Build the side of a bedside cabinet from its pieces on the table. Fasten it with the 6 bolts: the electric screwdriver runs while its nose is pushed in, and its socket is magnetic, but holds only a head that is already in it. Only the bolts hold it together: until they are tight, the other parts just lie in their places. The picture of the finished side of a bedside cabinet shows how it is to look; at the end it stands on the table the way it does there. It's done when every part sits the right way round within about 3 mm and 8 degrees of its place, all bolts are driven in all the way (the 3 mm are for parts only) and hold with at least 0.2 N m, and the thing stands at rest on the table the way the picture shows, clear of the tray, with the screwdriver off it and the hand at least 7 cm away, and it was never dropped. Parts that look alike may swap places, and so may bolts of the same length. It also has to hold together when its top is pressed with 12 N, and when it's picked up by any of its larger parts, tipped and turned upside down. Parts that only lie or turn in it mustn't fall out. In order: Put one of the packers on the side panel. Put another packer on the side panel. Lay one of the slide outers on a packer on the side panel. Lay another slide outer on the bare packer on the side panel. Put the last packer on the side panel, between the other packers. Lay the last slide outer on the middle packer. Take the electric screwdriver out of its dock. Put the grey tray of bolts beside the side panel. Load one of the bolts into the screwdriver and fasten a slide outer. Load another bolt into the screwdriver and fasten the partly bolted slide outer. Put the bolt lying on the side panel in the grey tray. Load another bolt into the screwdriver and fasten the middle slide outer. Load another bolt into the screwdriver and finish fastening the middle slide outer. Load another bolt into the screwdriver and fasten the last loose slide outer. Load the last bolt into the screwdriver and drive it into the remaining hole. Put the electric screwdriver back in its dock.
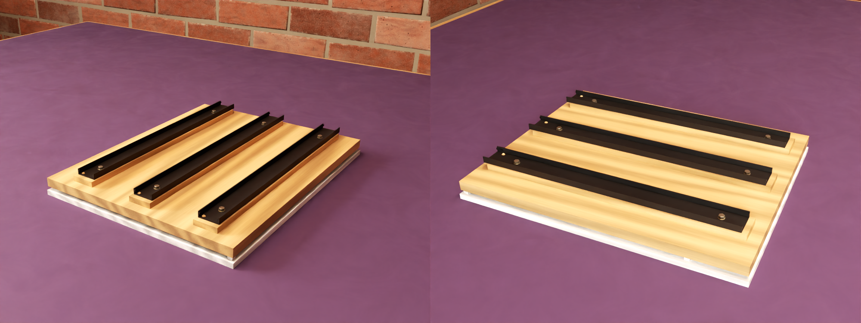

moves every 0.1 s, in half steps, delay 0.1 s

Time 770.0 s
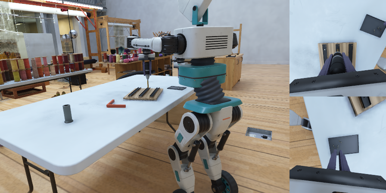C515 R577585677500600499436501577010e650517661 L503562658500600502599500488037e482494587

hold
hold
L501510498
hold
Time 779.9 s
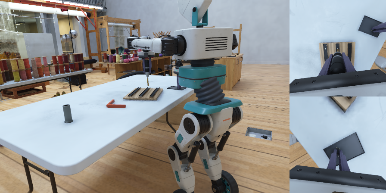C515 R573597673500600500468500595010e646525660 L504556658500600501599500488037e483495587

hold
hold
hold
hold
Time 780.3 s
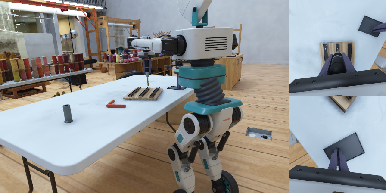C515 R573597673499600499468501595006e647525660 L504556658500600501599500488037e483495587

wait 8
R500496500
R500494500
R498490503
R495488509
R488490516
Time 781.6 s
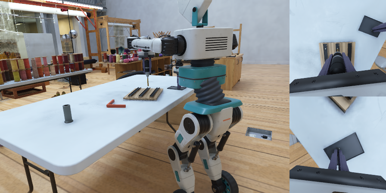C515 R572595674499600499468501595006e646524660 L504556658500600501599500488037e483495587

R482494522
R484500523
R486506520
R490510513
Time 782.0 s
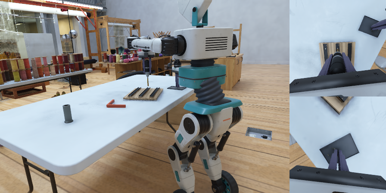C515 R569594678500600499468501595006e642524661 L503556658500600501599500488037e483495587

R494510506
R499508502
R502504501501500498515
R500502500501500498504
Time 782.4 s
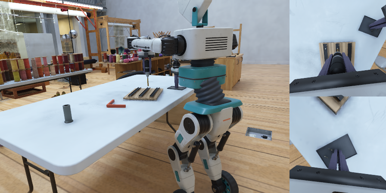C515 R568596680499600499468501595006e640524660 L504556658500600501599500488037e483495587

R500500500
hold
hold
hold
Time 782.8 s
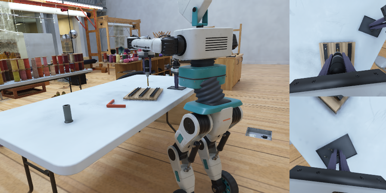C515 R568597680500600499468501595015e640524660 L504556658500600501599500488037e483495587

hold
R500496500
R500492500
R502484501500496500500
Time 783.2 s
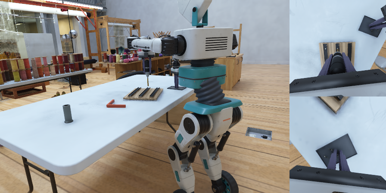C515 R568596680500600499468501595010e640524660 L504556658500600501599500488037e483495587

R503480502500490500500
R507476504499482502500
R509474505499476502500
R510474506500472500500
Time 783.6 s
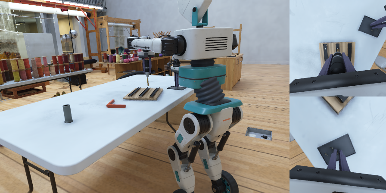C515 R569592680500600499461501592010e641522661 L503556658500600501599500488037e483495587

R510476506501468498500
R510478506500470500500
R509480508500474500500
R507486504500480500500
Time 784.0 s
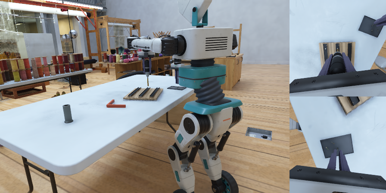C515 R571587682500600499441501581010e643519662 L503556658500600501599500488037e483495587

R503492502498488499500
R502494501498494499500
R500498500500498500500
hold
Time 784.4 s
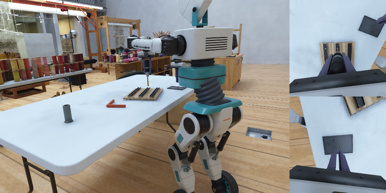C515 R572585683500600499432501574010e644518662 L503556658500600501599500488037e483495587

hold
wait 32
R500502500
R501506498500504500500
R503514499500508500500
